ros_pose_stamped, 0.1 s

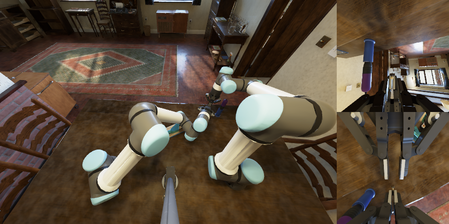R 561 -301 169, -12 10 -99, 44 90 4, 2. L 503 -270 168, 83 -40 -40, 44 90 3, 19. Camera -85 5 857, 61 4 -79, 6 -100 0
right_pose: {position: {x: 0.5615, y: -0.3010, z: 0.1694}, orientation: {x: -0.223, y: -0.971, z: -0.036, w: 0.071}}
right_gripper: {position: 0.0019}
left_pose: {position: {x: 0.5032, y: -0.2699, z: 0.1685}, orientation: {x: 0.200, y: 0.812, z: -0.111, w: 0.537}}
left_gripper: {position: 0.0191}

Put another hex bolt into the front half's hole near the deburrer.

right_pose: {position: {x: 0.5617, y: -0.3008, z: 0.1695}, orientation: {x: -0.223, y: -0.972, z: -0.036, w: 0.071}}
right_gripper: {position: 0.0008}
left_pose: {position: {x: 0.5063, y: -0.2723, z: 0.1660}, orientation: {x: 0.200, y: 0.812, z: -0.111, w: 0.537}}
